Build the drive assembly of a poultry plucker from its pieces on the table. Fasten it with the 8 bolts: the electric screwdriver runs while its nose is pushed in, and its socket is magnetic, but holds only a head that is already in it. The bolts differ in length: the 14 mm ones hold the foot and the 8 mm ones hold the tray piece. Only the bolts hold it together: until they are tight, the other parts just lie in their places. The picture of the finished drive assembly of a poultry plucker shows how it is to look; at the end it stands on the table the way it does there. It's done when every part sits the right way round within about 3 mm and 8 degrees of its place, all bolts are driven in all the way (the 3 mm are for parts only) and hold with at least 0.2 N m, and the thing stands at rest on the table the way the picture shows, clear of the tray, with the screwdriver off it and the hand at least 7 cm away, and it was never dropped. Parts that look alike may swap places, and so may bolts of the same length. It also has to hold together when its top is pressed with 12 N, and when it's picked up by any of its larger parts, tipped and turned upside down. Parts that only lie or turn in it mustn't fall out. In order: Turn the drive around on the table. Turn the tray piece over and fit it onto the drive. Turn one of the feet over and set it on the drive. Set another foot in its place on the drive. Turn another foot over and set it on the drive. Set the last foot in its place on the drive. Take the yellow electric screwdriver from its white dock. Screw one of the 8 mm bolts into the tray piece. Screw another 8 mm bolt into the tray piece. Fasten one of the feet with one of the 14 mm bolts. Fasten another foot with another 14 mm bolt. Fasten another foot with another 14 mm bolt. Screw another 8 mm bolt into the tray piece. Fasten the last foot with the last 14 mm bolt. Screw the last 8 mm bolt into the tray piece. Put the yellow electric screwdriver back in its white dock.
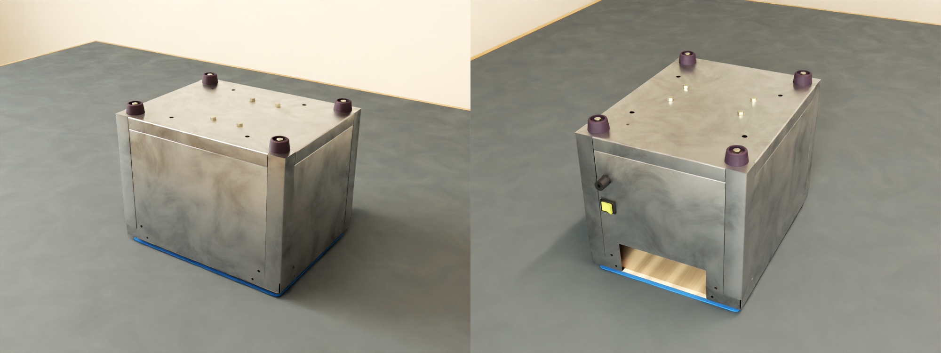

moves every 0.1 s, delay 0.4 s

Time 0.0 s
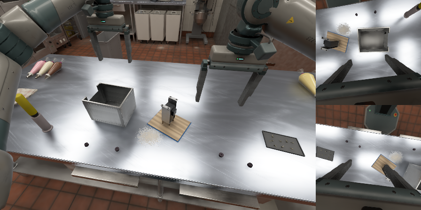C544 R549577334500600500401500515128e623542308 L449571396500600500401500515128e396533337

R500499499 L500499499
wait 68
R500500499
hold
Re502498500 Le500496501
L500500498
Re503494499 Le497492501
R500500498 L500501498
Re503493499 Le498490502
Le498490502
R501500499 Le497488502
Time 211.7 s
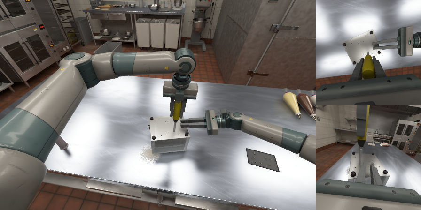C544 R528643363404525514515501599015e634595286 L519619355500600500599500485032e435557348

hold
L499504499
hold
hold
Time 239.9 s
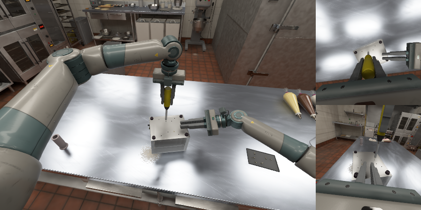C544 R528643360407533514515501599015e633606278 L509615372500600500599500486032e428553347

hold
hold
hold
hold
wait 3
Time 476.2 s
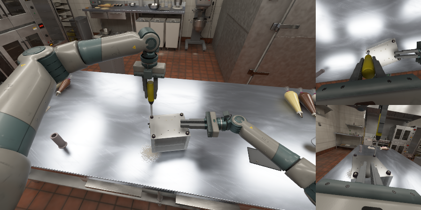C544 R527640361403517515515501599015e628618273 L489609377500600500599500485032e411550344

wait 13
L499497499
L499496499
hold
L500496498
L500498498
hold
L500500499
hold
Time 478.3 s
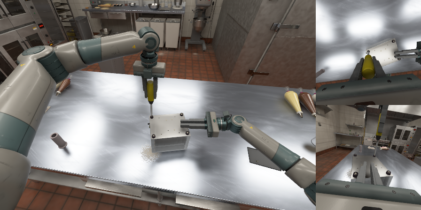C544 R527640361403517515515501599015e628618273 L489609377500600500599500485032e411550344

L500501499
hold
L499500499
L499498499
hold
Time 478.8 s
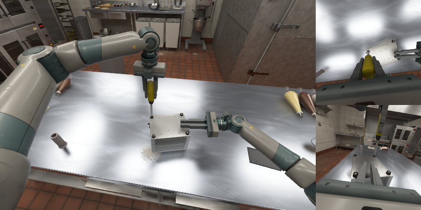C544 R527640361403517515515501599015e628618273 L489609377500600500599500485032e411550344

hold
hold
hold
hold
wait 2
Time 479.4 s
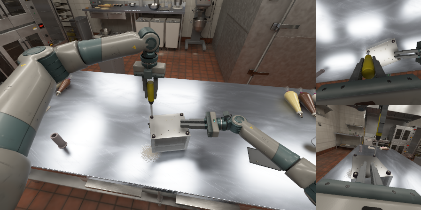C544 R527640361403517515515501599015e628618273 L489609377500600500599500485032e411550344

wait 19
L500496499
hold
L499496498
hold
hold
L499498499
L499499499
L499500499
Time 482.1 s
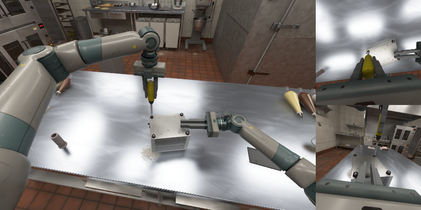C544 R527640361403517515515501599015e628618273 L489609377500600500599500485032e411550344

hold
L500500499
L500500499
L500501498
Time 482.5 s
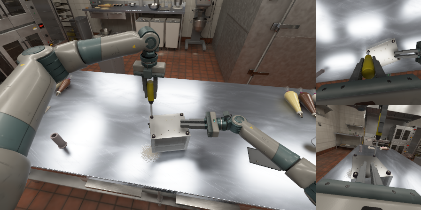C544 R527640361403517515515501599015e628618273 L489609377500600500599500485032e411550344

L500502498
L499498499
L499498499
hold
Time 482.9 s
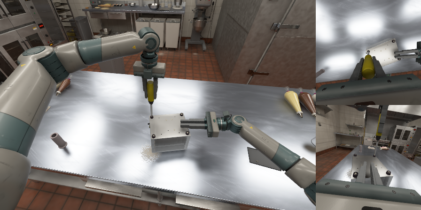C544 R527640361403517515515501599015e628618274 L489609377500600500599500485032e411550344

hold
hold
hold
hold
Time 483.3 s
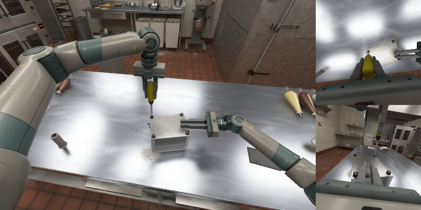C544 R527640361403517515515501599015e628618273 L489609377500600500599500485032e411550344

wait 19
L499497498
L499496498
hold
L500496499
hold
hold
L500499499
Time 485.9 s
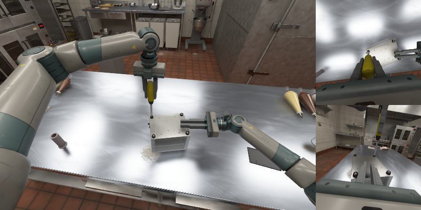C544 R527640361403517515515501599015e628618273 L489609377500600500599500485032e411550344

L500500498
hold
L499500498
L499500499
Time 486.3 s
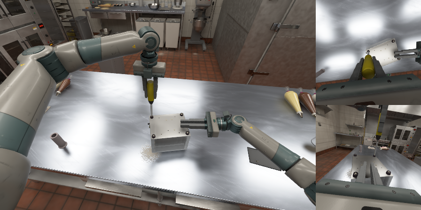C544 R527640361403517515515501599015e628618273 L489608377500600500599500485032e411550344

L499501499
L499501499
L499501499
L499501499
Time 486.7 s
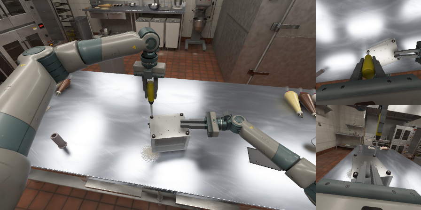C544 R527640361403517515515501599015e628618273 L489609377500600500599500485032e411550344

L499501499
L499501499
L499501499
L500501498
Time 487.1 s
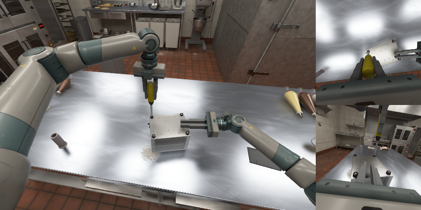C544 R527640361403517515515501599015e628618273 L489610377500600500599500485032e411551344

L500501498
L500501498
L500501498
L499498499
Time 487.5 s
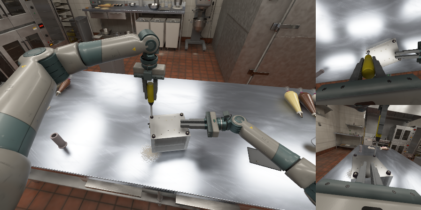C544 R527640361403517515515501599015e628618273 L489611377500600500599500485032e411551344

hold
L499498499
hold
hold
hold
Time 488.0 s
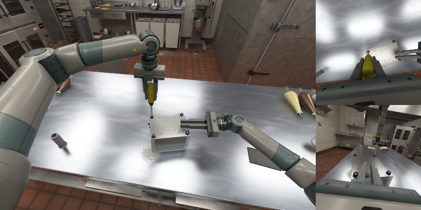C544 R527640361403517515515501599015e628618274 L489611377500600500599500485032e411552344

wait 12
L500499498
L500502498
L500504498
L500506499
hold
L499504499
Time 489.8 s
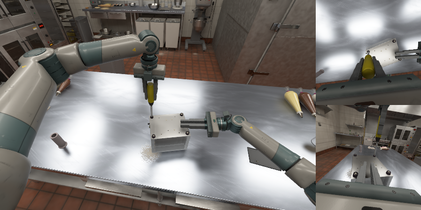C544 R527640361403517515515501599015e628618273 L489611377500600500599500485032e411552344

hold
hold
L499504499
hold
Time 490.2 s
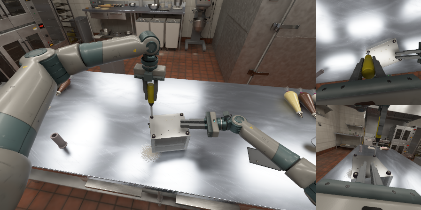C544 R527640361403517515515501599015e628618274 L489612377500600500599500485032e411552345

hold
hold
L499504498
hold
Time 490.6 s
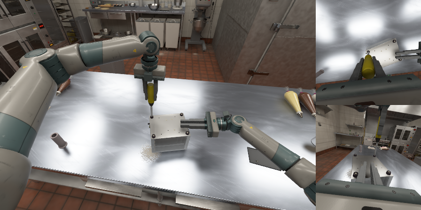C544 R527640361403517515515501599015e628618274 L489612377500600500599500485032e411552345

hold
L499504499
hold
hold
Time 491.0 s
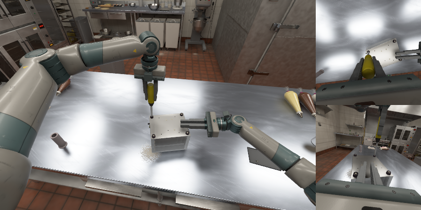C544 R527640361403517515515501599015e628618274 L489612377500600500599500485032e411552344

L500504498
hold
hold
L499504499
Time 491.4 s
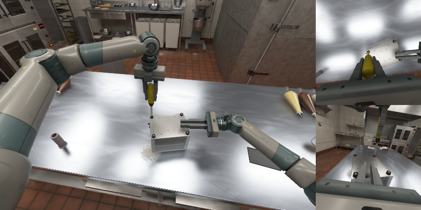C544 R527640361403517515515501599015e628618274 L489612377500600500599500485032e411552345

hold
hold
hold
L499504498
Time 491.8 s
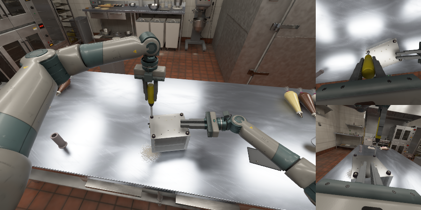C544 R527640361403517515515501599015e628618274 L489613377500600501599500485032e411552345

hold
hold
L499504499
hold
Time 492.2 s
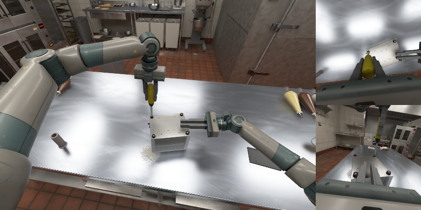C544 R527640361403517515515501599015e628618274 L489613377500600500599500485032e411553345

hold
L500504498
hold
hold
